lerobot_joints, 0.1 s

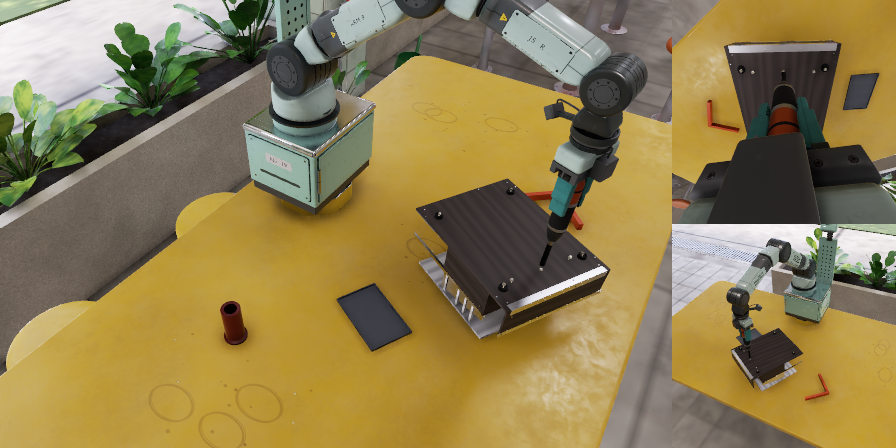R joints 4 46 -2 64 2 71 15, 602 -79 312, -1 1 -100, -36 -93 0, 34. Camera 673 -879 911, -42 60 -68, 82 57 0
{"j1.pos": 3.6, "j2.pos": 45.7, "j3.pos": -2.2, "j4.pos": 63.9, "j5.pos": 1.9, "j6.pos": 70.8, "j7.pos": 15.0, "grip.pos": 36}

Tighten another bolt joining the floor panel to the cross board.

{"j1.pos": 3.4, "j2.pos": 45.2, "j3.pos": -2.3, "j4.pos": 62.3, "j5.pos": 1.9, "j6.pos": 72.8, "j7.pos": 15.2, "grip.pos": 0}
